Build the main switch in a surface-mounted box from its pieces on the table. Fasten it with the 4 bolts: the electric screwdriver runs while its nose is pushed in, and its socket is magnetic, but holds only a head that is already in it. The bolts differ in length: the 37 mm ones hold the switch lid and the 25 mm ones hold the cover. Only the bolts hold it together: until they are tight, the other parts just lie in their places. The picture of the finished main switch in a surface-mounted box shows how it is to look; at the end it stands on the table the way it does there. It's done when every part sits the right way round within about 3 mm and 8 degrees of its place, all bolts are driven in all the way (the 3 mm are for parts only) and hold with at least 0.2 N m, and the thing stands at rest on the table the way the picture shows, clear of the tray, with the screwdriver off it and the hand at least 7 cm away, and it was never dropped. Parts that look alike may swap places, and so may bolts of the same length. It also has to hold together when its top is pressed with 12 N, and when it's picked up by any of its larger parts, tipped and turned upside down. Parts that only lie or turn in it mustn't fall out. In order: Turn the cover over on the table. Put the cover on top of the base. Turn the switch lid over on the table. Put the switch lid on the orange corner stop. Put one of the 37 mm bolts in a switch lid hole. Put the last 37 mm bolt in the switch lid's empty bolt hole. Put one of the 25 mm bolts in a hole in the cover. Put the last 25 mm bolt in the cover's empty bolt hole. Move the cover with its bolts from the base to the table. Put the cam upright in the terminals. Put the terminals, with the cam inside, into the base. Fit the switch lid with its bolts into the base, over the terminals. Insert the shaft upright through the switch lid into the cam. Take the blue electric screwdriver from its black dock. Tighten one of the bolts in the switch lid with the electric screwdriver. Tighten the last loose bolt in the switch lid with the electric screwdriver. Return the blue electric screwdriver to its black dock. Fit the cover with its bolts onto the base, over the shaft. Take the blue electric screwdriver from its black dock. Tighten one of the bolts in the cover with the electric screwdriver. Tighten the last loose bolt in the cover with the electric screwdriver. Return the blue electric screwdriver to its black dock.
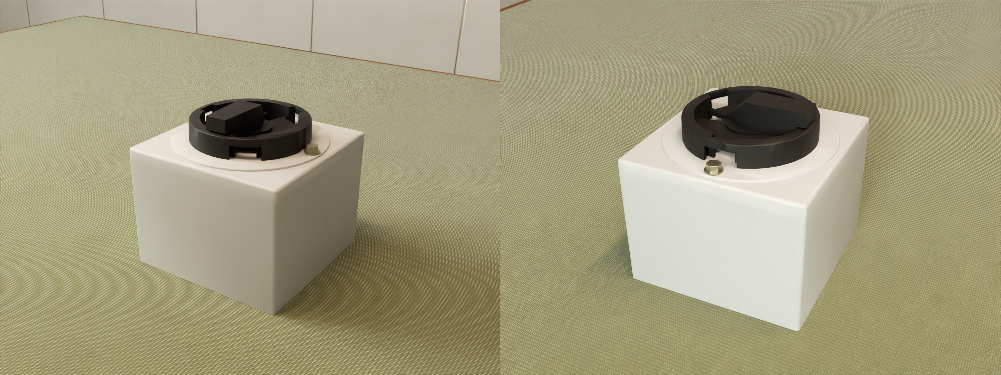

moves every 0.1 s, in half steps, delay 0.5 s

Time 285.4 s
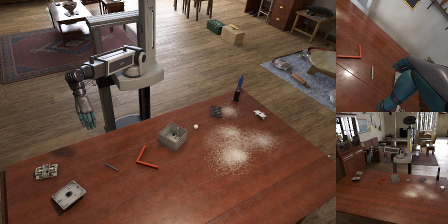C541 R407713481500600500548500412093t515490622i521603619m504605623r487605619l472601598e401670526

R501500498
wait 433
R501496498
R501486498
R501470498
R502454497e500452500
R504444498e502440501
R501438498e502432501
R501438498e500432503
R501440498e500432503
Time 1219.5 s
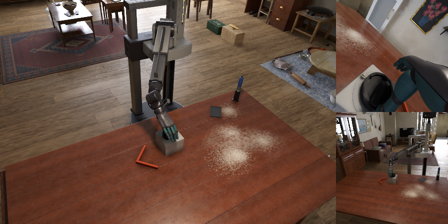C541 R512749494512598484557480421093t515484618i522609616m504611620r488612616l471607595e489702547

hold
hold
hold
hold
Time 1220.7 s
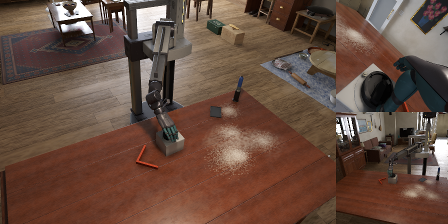C541 R512750494512598483558479421093t515484618i522609616m504611620r488612616l471607595e489703547

hold
hold
hold
hold
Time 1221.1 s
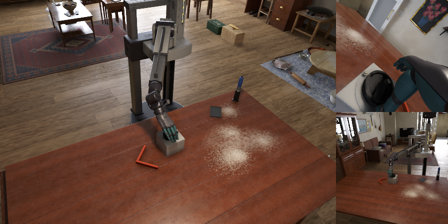C541 R512751494513598483557479421093t515483618i522609616m504611620r488612616l471607595e488703547

hold
hold
hold
hold
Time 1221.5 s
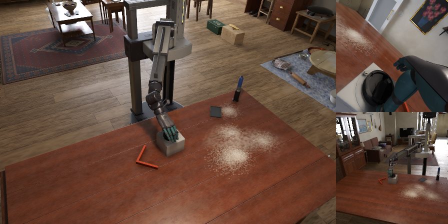C541 R512751494513598483557478421093t515484618i522609616m504611620r488612616l471607595e488703547

hold
hold
hold
hold
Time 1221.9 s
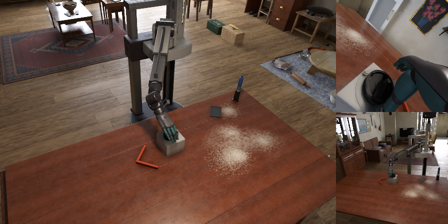C541 R512751494513598482557478421093t515484618i522609616m504611620r488612616l471607595e488703547

hold
hold
hold
hold
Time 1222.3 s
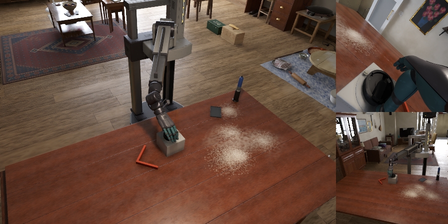C541 R512751494513598482557478421093t515484618i522609616m504611620r488612616l471607595e488703547

hold
hold
hold
hold
